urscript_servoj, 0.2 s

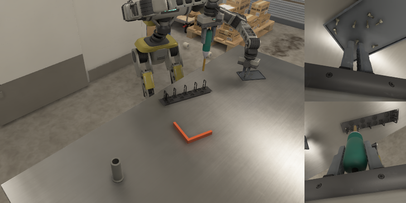R joints 111 4 -88 57 -74 104 56, 499 0 1091, 0 1 -100, 1 -100 -1, 36. L joints 44 56 -50 91 -114 90 147, 450 353 776, 0 0 -100, 86 52 0, 8. Torso joints 360. Base. Camera 1400 -678 1590, -72 32 -62, 40 92 0
servoj([1.9438, 0.0637, -1.5303, 1.0016, -1.2860, 1.8143, 0.9720]) # right
rq_move(171) # right
servoj([0.7639, 0.9859, -0.8686, 1.5856, -1.9826, 1.5625, 2.5621]) # left
rq_move(236) # left
set_torso([0.360])
set_base([0.000, 0.000, 0.0000])

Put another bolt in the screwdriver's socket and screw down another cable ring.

servoj([1.9456, 0.0636, -1.5292, 1.0012, -1.2852, 1.8159, 0.9722]) # right
rq_move(195) # right
servoj([0.7637, 0.9839, -0.8694, 1.5866, -1.9842, 1.5619, 2.5648]) # left
rq_move(234) # left
set_base([0.000, 0.000, 0.0001])
